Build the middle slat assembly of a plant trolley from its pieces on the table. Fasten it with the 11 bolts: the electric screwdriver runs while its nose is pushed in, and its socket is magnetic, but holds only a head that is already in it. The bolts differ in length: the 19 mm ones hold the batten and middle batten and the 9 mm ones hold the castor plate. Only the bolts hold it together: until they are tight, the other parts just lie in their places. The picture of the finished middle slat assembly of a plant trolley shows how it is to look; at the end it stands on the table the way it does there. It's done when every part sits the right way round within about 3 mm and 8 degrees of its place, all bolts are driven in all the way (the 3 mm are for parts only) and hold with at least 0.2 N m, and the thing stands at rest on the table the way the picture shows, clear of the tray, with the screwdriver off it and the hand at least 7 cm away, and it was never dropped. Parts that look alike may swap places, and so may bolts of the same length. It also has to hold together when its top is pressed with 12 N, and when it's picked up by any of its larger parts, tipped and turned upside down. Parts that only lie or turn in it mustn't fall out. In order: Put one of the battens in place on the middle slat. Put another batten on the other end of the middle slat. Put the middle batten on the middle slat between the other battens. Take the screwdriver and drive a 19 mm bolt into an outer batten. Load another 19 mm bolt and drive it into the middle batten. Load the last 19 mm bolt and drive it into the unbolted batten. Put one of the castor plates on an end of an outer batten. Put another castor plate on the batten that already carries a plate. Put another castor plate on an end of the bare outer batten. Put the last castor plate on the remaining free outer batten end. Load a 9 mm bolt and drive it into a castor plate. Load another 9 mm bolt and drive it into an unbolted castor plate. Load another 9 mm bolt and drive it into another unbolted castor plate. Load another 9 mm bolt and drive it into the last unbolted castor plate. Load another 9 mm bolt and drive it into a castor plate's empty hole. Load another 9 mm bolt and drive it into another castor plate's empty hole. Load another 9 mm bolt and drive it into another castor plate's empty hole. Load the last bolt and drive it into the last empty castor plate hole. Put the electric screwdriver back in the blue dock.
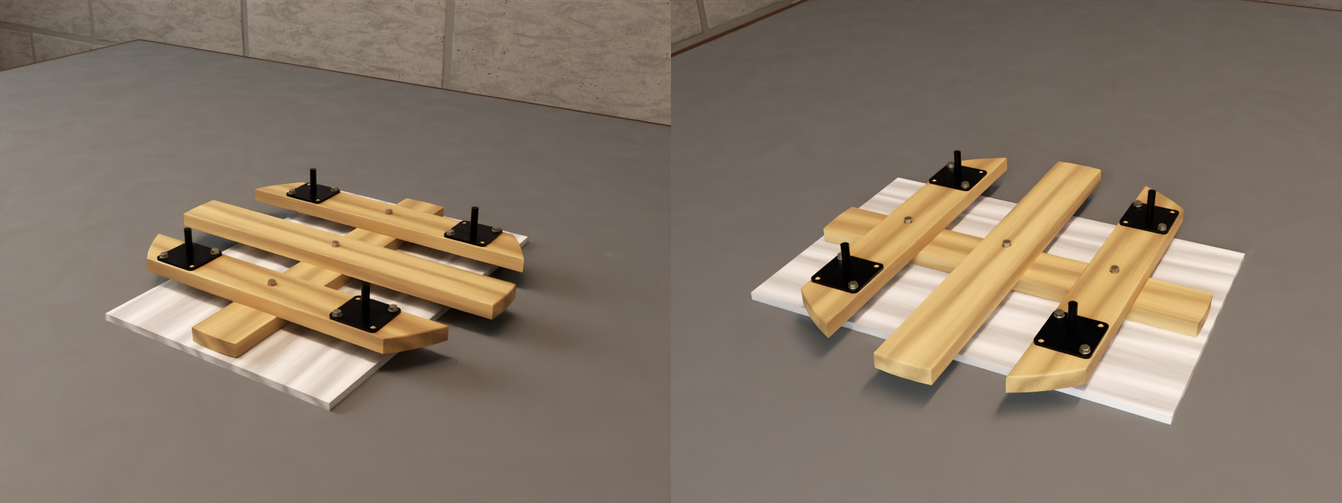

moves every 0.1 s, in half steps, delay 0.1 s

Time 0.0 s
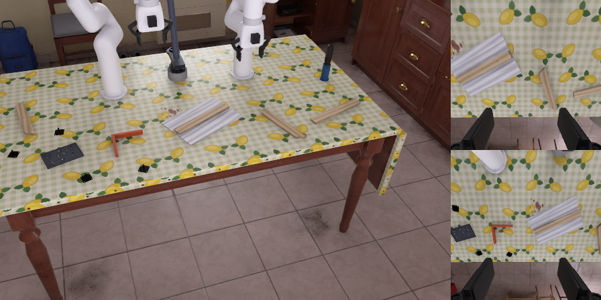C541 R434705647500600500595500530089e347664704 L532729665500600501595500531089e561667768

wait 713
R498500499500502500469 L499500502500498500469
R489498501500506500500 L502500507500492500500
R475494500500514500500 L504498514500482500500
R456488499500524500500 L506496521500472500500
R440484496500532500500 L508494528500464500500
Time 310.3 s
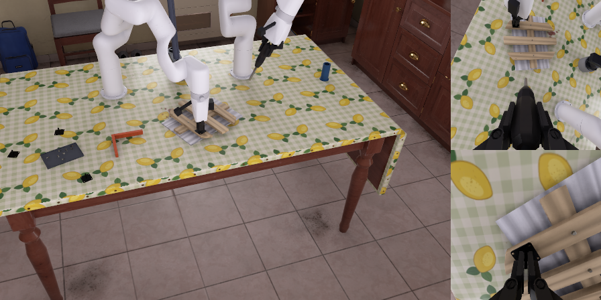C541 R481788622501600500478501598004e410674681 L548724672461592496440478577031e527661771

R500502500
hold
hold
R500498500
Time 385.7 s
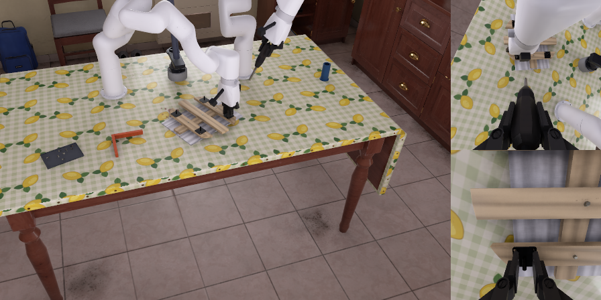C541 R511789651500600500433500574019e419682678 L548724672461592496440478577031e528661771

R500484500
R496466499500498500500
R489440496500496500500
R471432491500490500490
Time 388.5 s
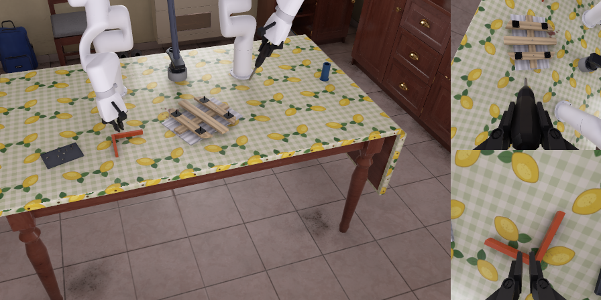C541 R392782610521598494429511431010e374660696 L548724672461592495440478577031e527661771

R400506465490462499500
R395504461490462499500
R398504464490462499500
R401506463490462497500
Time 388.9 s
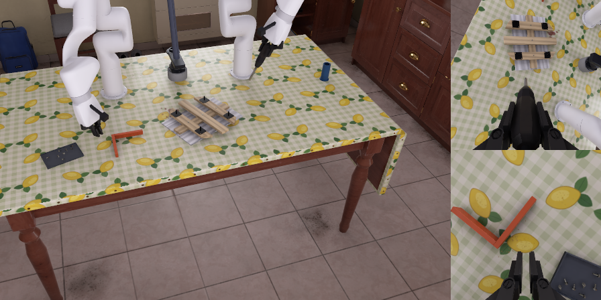C541 R372784603524597493450506414010e372661689 L548724672461592495440478577031e527661771

R404506464490464497500
R415514471490468499500
R439530481492478500500
R467540492496486501500
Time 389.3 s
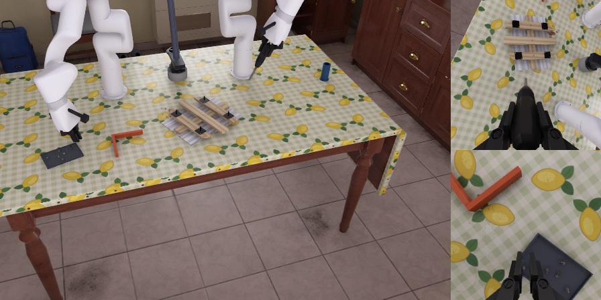C541 R355787596527596493470501405010e370664678 L548724672461592495440478577031e527661771

R486538498
R496524499
R503516499500500500500
R503508499
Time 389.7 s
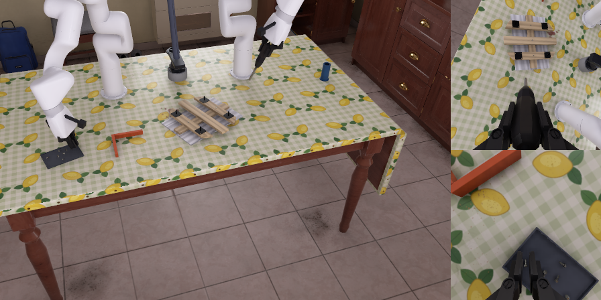C541 R353793596527596493473500404010e370666674 L548724672461592496440478577031e528661771

hold
hold
hold
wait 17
R499504502500494500500
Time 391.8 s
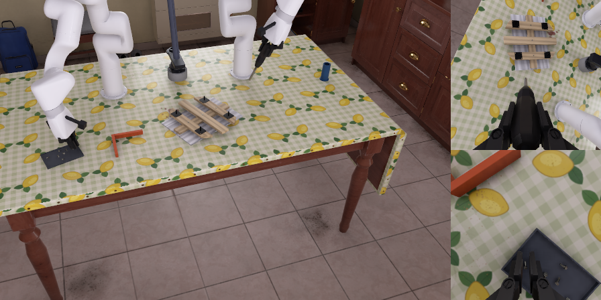C541 R353793596527596493473500404010e370667673 L548724672461592496440478577031e528661771

R499510504498490499500
R499512504500490500500
R499510502500492500500
R501506498500494500500
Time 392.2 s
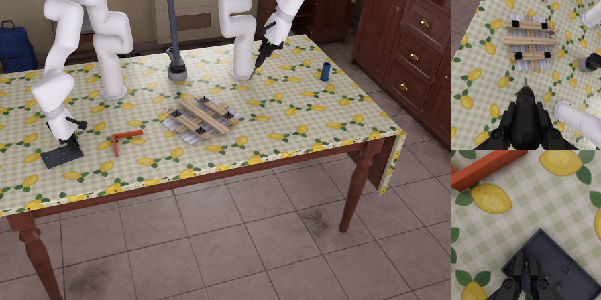C541 R353795597527596494479500402010e370667672 L548724672461592496440478577031e528661771

R498506499
R500506500
R499506502
R502506501
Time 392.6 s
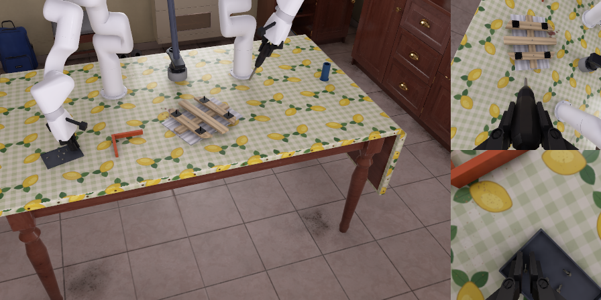C541 R353796596527596495480500402010e369668671 L548724672461592496440478577031e528661771

R500504500500500500490
hold
hold
R500504500
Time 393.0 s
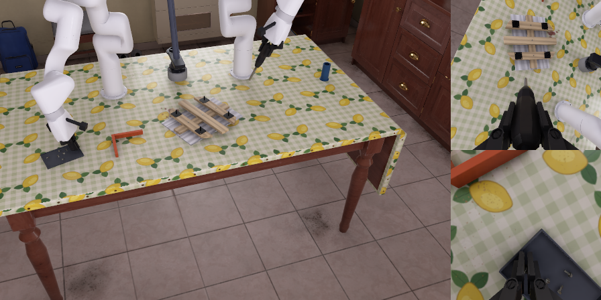C541 R353796597527596495480500402002e369668671 L548724672461592496440478577031e528661771

hold
hold
hold
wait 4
Re482500503
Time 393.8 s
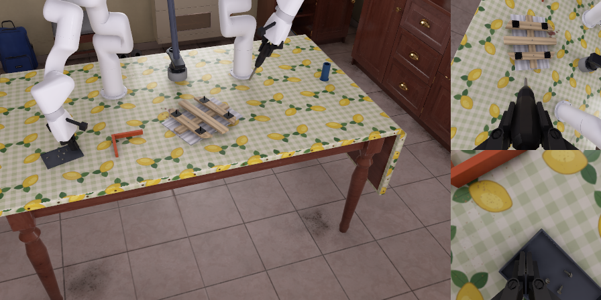C541 R353796597527596495480500402001e369668671 L548724672461592496440478577031e528661771

hold
hold
hold
hold
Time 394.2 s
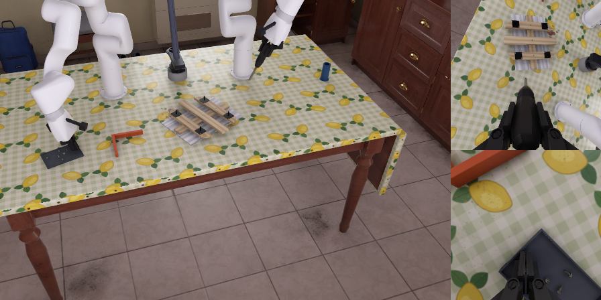C541 R353796597527596495480500402001e367668671 L548724672461592496440478577031e528661771

hold
hold
hold
hold
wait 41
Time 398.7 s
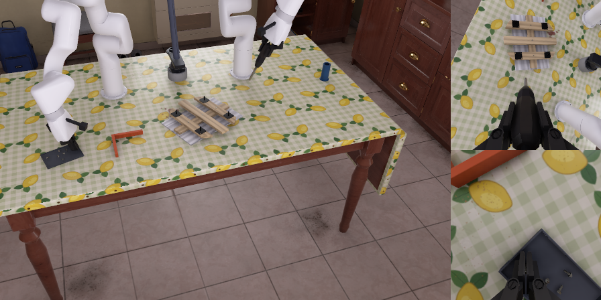C541 R353796597527596495480500402001e367668671 L548724672461592496440478577031e528661771

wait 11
L498498499
R500492500 L489498495
R500480500 L474500488
R508456500503508499500 L451502476499498497500
R520440504508516496500 L431502466497498497500
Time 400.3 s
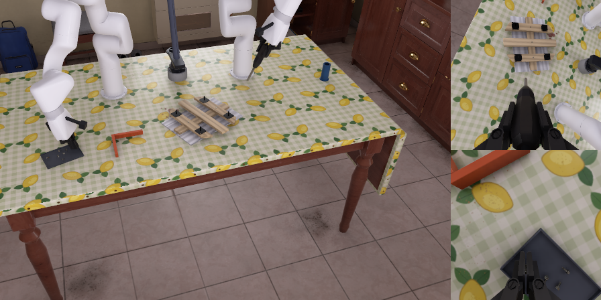C541 R353792597528596495478501402001e368666674 L543724669461592495439478576031e527661771

R531446510514526496500 L413498458495498496500
R539466516518532495500 L404498458494498498500
R545484516519534493500 L397500455494498498500
R542488513519534493500 L399502454495498496500
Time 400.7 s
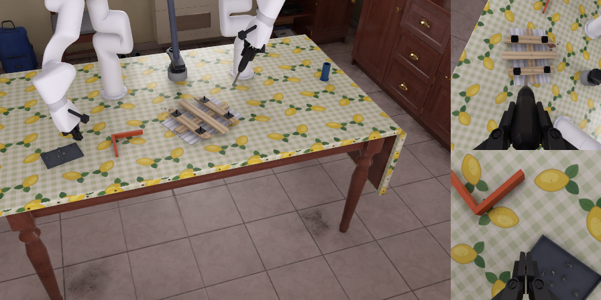C541 R360784599530596498461510408001e369664680 L526724661463593492438482576031e527661771

R541492515519534493500 L400504452495498496500
R544492514518534495500 L395504453494498498500
R544494514520534496500 L398502451494498498500
R544492514520534496500 L397500447495498496500
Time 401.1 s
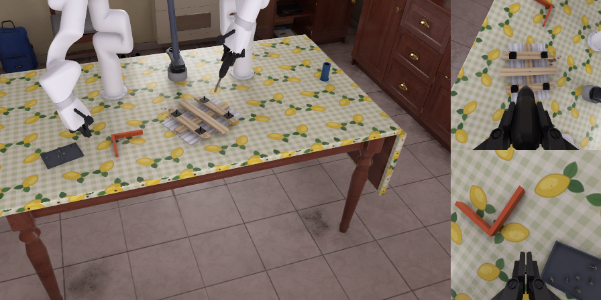C541 R370783602534594504439525425001e371663683 L503726650466593489436486576031e527660764

R542490513520534496500 L403500449495498496500
R546490512520534496500 L398504450494498498500
R546492512521534498500 L398502449492498498500
R548490513521534498500 L395500448494498498500
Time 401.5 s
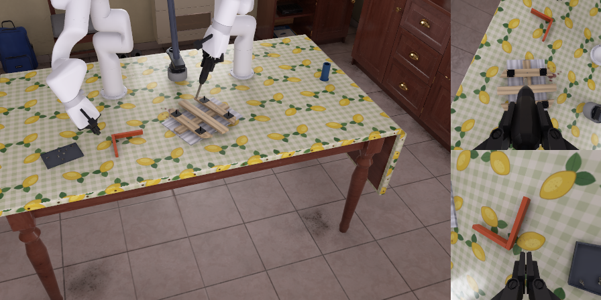C541 R377781605537593508425535443001e372662684 L485727641468594486435489575031e526660756

R548490515521534498500 L397496449494498498500
R544490514523534499500 L400498450494498498500
R544490514523532499500 L414506459494498498500
R545488512523532501500 L430516468
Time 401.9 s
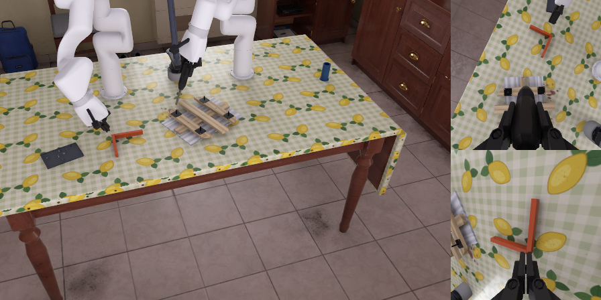C541 R387779608540591513415542470001e373662686 L464727631470594483434493575031e525661741

R541488511523532501500 L459520477496500499500
R542492513523532501500 L481520488
R542492513523532501500 L493512496
R541492515523532501500 L499508497
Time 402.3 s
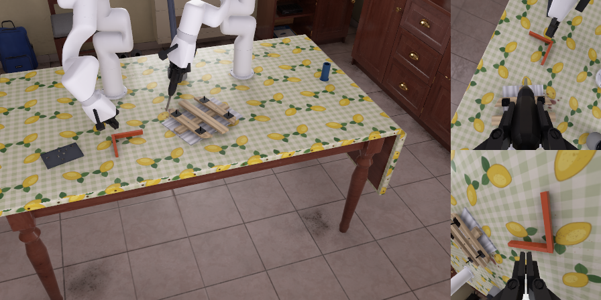C541 R396777610543589518410544497001e374662686 L457731628471594481434495575031e524663733

R542492513525532501500
R546492512524532503500
R545492510524532503500
R545490512524530503500
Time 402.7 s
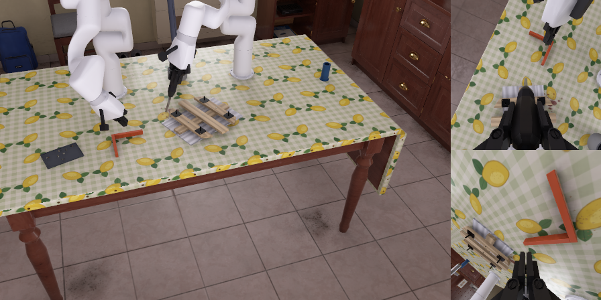C541 R405775613546586522412541525001e375662686 L457732627471594481434495575031e524663732

R544490514526530504500
R545490516526530504500
R543492516525530506500
R544494514525530506500
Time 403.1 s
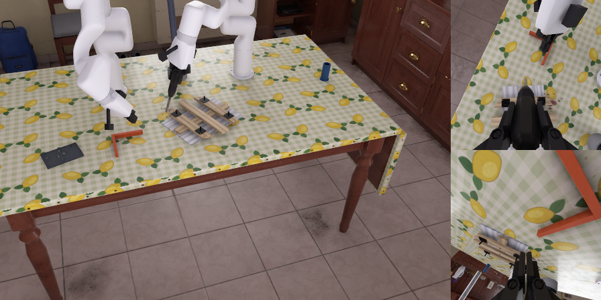C541 R415773616549582528421529553001e376662686 L457732627471594481434495575031e524663733

R542494513525528506500
R541494517525530506500
R547492519527528506500
R547492519527528506500
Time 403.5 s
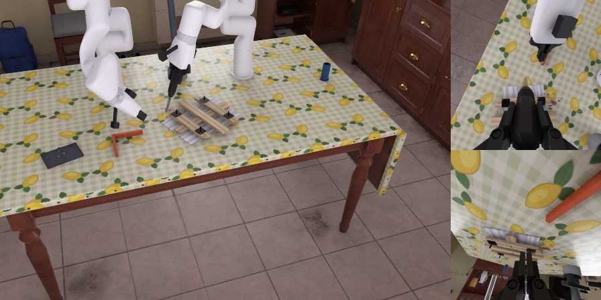C541 R424771619551579532433514573001e378662686 L457732627471594481434495575031e524663733

R548492519524526505500
R548492521519520506500
R542496521513512504500
R527498515506506502500
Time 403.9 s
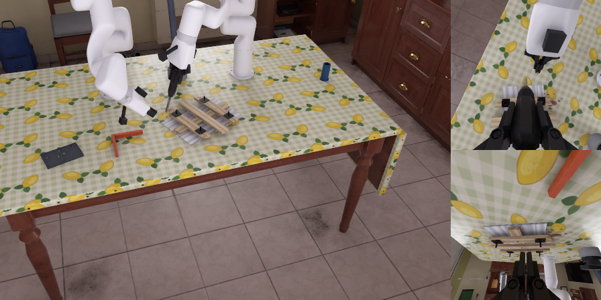C541 R433770623553577536443501582001e379662686 L457732627471594481434495575031e524663733

R515500511
R511500505
hold
hold
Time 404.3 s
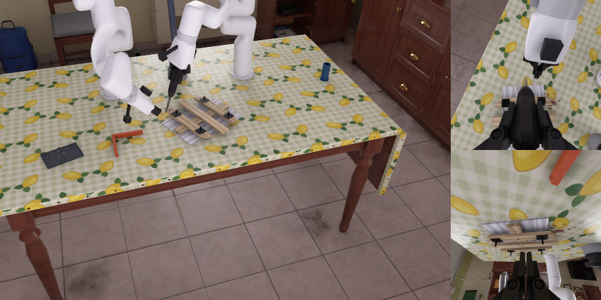C541 R436770625554576536445500583001e379662686 L457732627471594481434495575031e524663733

hold
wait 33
R504500495
R510500488500498500500
R519500481503496499500
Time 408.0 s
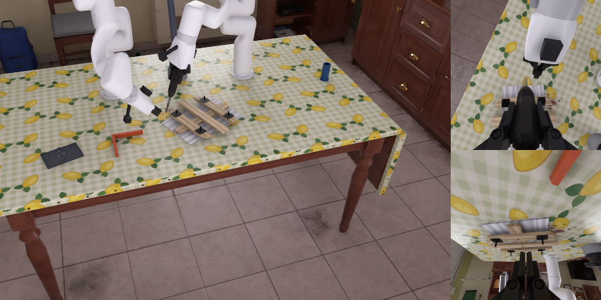C541 R437770624554576536445500583001e380662685 L457732627471594481434495575031e524663733

R525500474504496499500
R523502474504496499500
R517500480503496499500
R510500487
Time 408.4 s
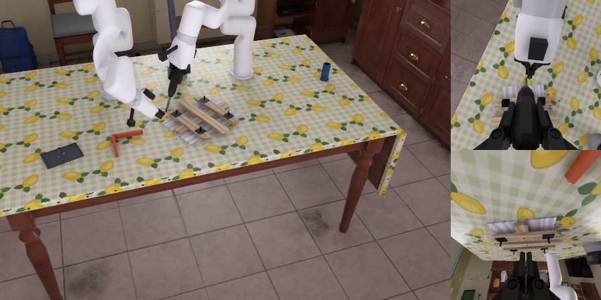C541 R441770620553575539442498582001e382664680 L457732627471594481434495575031e524663733

R507500492
R503498497
R502496501
R502494501
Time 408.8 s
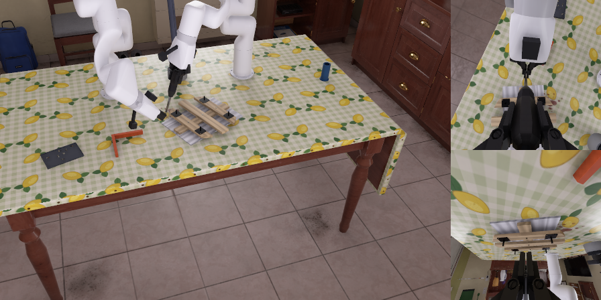C541 R442770618553575540442498581001e383665678 L457732627471594481434495575031e524663733

R502496501
R502496501
R502494501
hold
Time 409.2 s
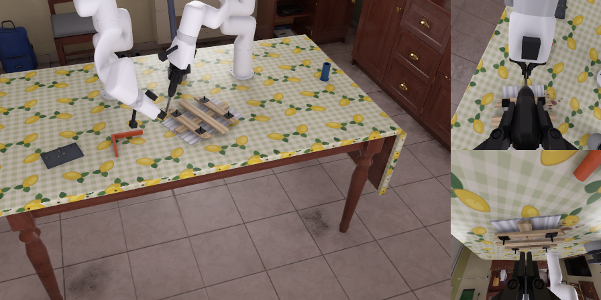C541 R443769618553575540442498581001e382665678 L457732627471594481434495575031e524663733

hold
hold
hold
hold
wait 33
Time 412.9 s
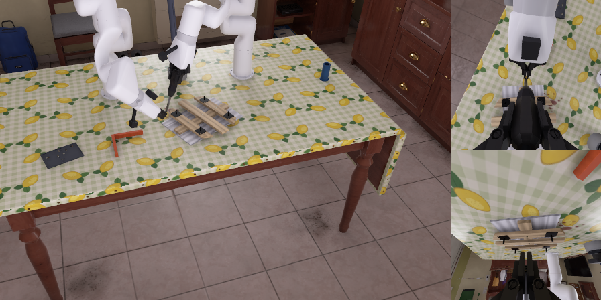C541 R443769618553575540442498581001e382665678 L457732627471594481434495575031e524663733

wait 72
R500498500500500500514
R500500500500500500503
hold
R495500496
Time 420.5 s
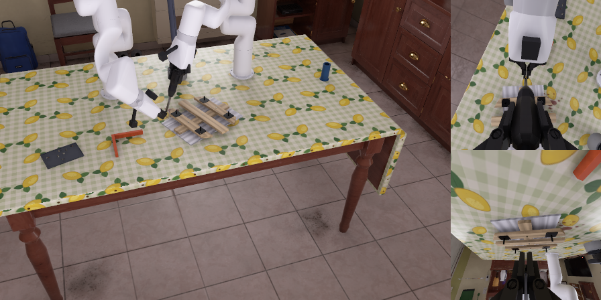C541 R443769618553575540442498581008e382665679 L457732627471594481434495575031e524663732

R485498489
R462500475499500502500
R438500464496500505500
R412506460493502515500 L506498502
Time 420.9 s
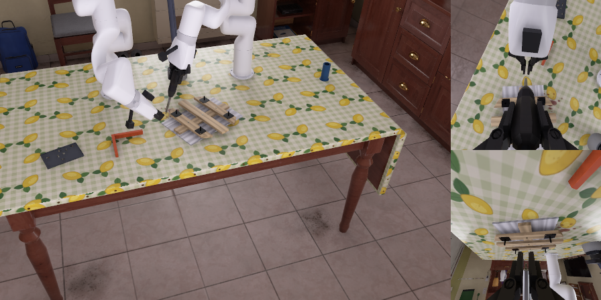C541 R436769614552576539442498581008e381665677 L457732627471594481434495575031e524663733

R401510463489504522500 L517500507501500498500
R392516469487504527500 L538504514504498495500
R390516470487504529500 L559508520504498493500
R391516472487502529500 L579512529507500490500
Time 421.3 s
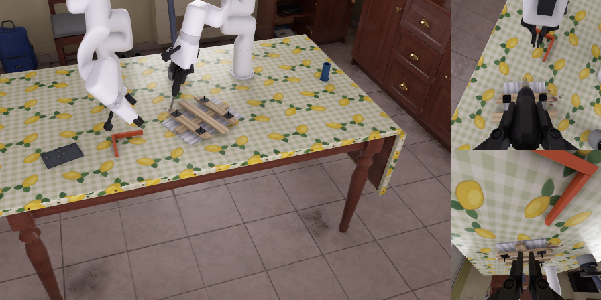C541 R414772607539587531445495583008e379664679 L464733630474595482433496574031e524662736

R389516472487504529500 L590514534508500488500
R386520471485506529500 L598514537509500486500
R394518471483504528500 L600514535508500488500
R396518472485504529500 L599516539510500487500
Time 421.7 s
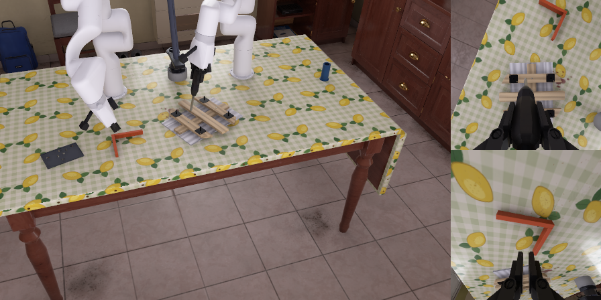C541 R392775601522595521448493585008e377664680 L482736637483598488433498574031e526660745

R392516470484506531500 L600516544510500487500
R394516471483506528500 L595514544510500487500
R390518470483506528500 L601512544509500486500
R392518471483504528500 L597518539508500488500
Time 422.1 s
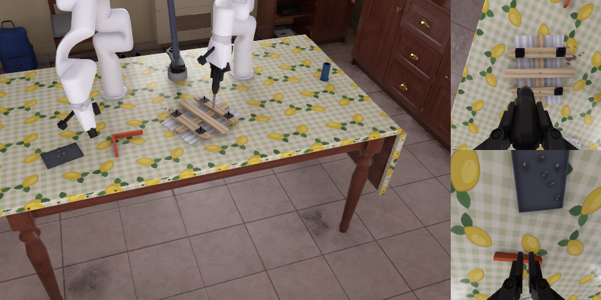C541 R372778595505599511453493588008e375664680 L500739645491599494433499574031e526660751

R394514471481504528500 L584526534507500490500
R390510470481506528500 L562538523507500492500
R393508467481506528500 L532546512504500495500
R392514464481504528500 L511542504501500496500
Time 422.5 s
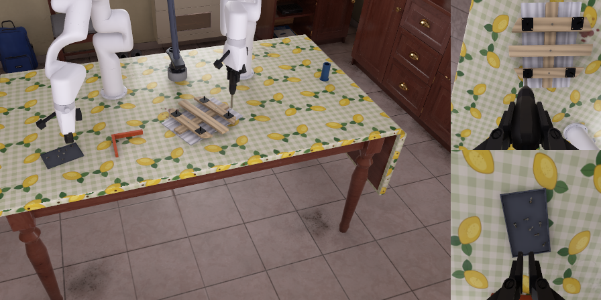C541 R347781588484599497458496591008e374665677 L516747651498600499433499574031e527660755

R391522466482504526500 L502530501
R410534474485504521500 L499514497
R438544485487502515500 L498508499
R467546492
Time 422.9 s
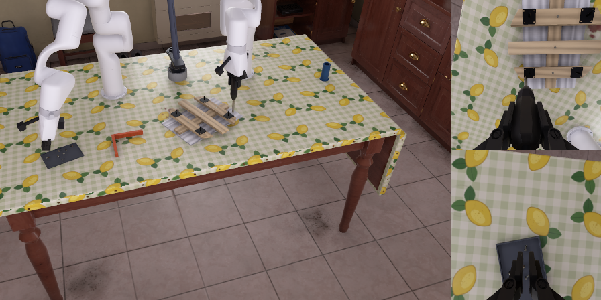C541 R330786583471595489461499592008e373668671 L516752651498600499433500574031e527660754

R486538498496500505500 L500500500
R497522495
R503514499
hold
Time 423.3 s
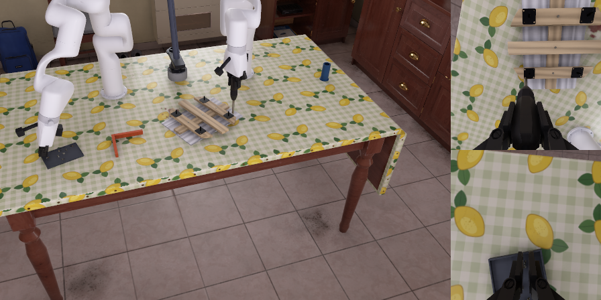C541 R327793582468594487461500592008e374671665 L516752651498600499433500574031e527660754

hold
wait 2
R501500498
hold
hold
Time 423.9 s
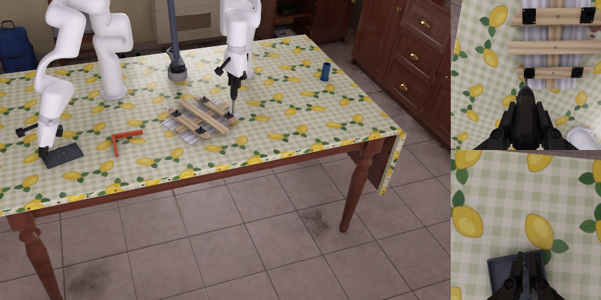C541 R326793583468594486461500592008e374671664 L516752651498600499433500574031e527660754

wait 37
R500504500 L501498498
R500510500501500498500 L501500496
R500514500
R500510500 L501500498
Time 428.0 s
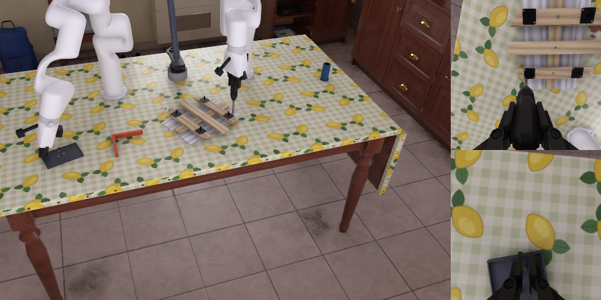C541 R327794582468594487461500592008e374672664 L517752651498600499433500574031e527660753

R503508499 L501500498
R500506500
R500506500 L500502500
R500504500 L500502500
